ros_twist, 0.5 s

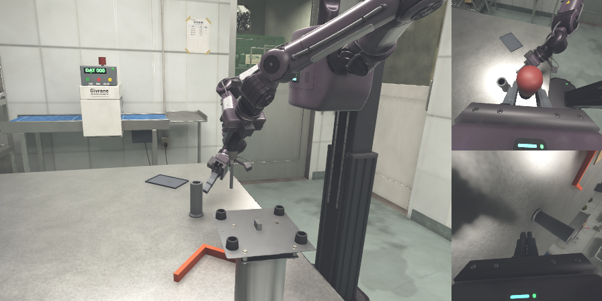R 477 29 51, 61 45 -65, 15 74 66, 2. L 427 147 248, 9 -68 -73, -99 -13 0, 33. Base. Camera 687 989 447, -27 -93 -25, -96 27 3

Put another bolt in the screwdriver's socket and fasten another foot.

right_twist: {linear: {x: -0.065, y: 0.107, z: 0.005}, angular: {x: -0.52, y: -0.75, z: 0.69}}
right_gripper: {position: 0.000}
left_twist: {linear: {x: 0.001, y: 0.000, z: -0.001}, angular: {x: 0.00, y: -0.01, z: 0.00}}
left_gripper: {position: 0.000}
cmd_vel: {linear: {x: 0.000, y: 0.000}, angular: {z: 0.000}}
